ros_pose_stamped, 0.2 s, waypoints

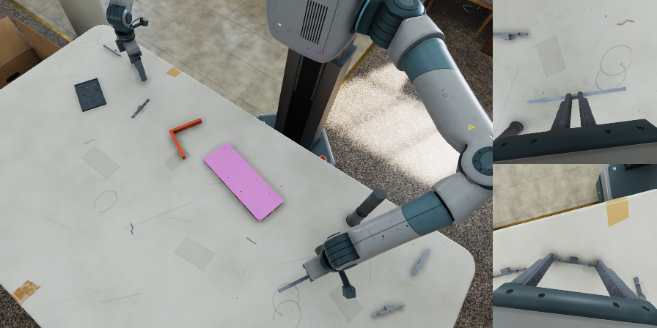R 341 -603 14, 0 0 -100, 38 93 0, 107. L 606 438 59, 0 0 -100, 88 -48 0, 17. Base. Camera 888 349 1056, -39 -26 -88, -60 80 3
right_pose: {position: {x: 0.3409, y: -0.6031, z: 0.0136}, orientation: {x: 0.193, y: 0.981, z: 0.002, w: 0.002}}
right_gripper: {position: 0.1072}
left_pose: {position: {x: 0.6064, y: 0.4384, z: 0.0592}, orientation: {x: -0.859, y: -0.511, z: -0.002, w: 0.001}}
left_gripper: {position: 0.0165}
base: {forward: 0.0000, left: 0.0000, turn_left: 0.000}

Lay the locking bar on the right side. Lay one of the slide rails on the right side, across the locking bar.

right_pose: {position: {x: 0.3409, y: -0.6031, z: 0.0136}, orientation: {x: 0.192, y: 0.981, z: 0.001, w: 0.002}}
right_gripper: {position: 0.0970}
left_pose: {position: {x: 0.5969, y: 0.3948, z: 0.0715}, orientation: {x: -0.802, y: -0.598, z: 0.002, w: 0.003}}
left_gripper: {position: 0.0000}
